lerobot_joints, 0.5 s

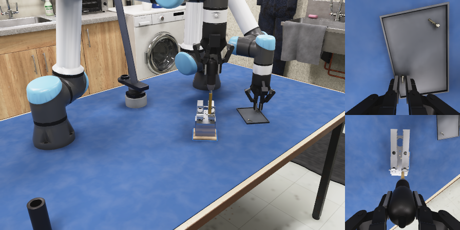R joints 33 11 88 98 89 -102, 456 2 279, -3 1 -100, 71 71 -1, 35. L joints -7 4 139 143 90 127, 439 335 33, 0 0 -100, -72 -70 0, 11. Camera 1119 -760 592, -68 59 -44, 66 75 -1
{"right_j1.pos": 32.8, "right_j2.pos": 10.7, "right_j3.pos": 88.0, "right_j4.pos": 97.6, "right_j5.pos": 88.5, "right_j6.pos": -102.1, "right_grip.pos": 41, "left_j1.pos": -7.5, "left_j2.pos": 3.9, "left_j3.pos": 139.1, "left_j4.pos": 142.9, "left_j5.pos": 90.2, "left_j6.pos": 126.7, "left_grip.pos": 13}

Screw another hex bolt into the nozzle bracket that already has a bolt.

{"right_j1.pos": 32.8, "right_j2.pos": 10.6, "right_j3.pos": 87.9, "right_j4.pos": 97.5, "right_j5.pos": 88.5, "right_j6.pos": -102.1, "right_grip.pos": 0, "left_j1.pos": -7.5, "left_j2.pos": 3.0, "left_j3.pos": 138.9, "left_j4.pos": 141.8, "left_j5.pos": 90.2, "left_j6.pos": 126.6, "left_grip.pos": 12}
